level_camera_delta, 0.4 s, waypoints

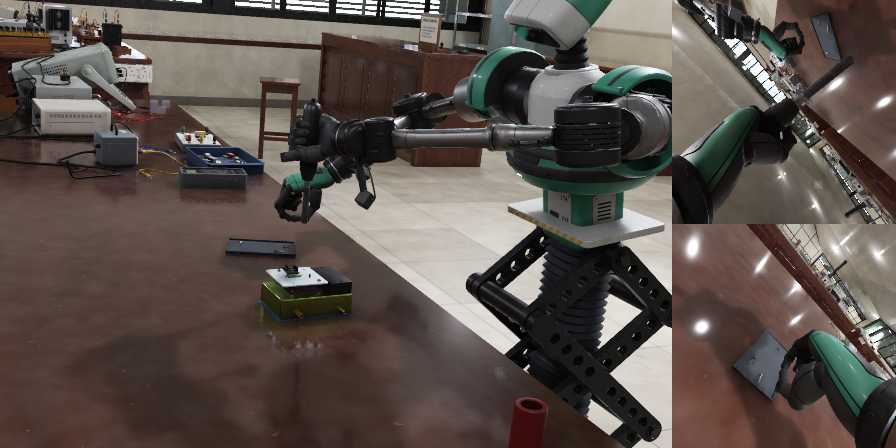R -63 480 1775, -26 96 5, -94 -24 -24, 0, tips 18 40 106, 19 53 108, 7 44 70, -10 41 62, -21 40 56. L -89 269 1501, -99 9 11, -12 -13 -98, 0, tips 35 -64 103, 20 -40 66, 5 -38 66, -10 -34 61, -22 -33 59. Base. Camera 540, 2 26 97, 100 -8 0

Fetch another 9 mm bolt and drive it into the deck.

R527493482511479517501t500502499i500499499m500500499r500500500l500500500 L511484577500533499500t500499499i501494493m500493493r500493493l500493491 B500500500
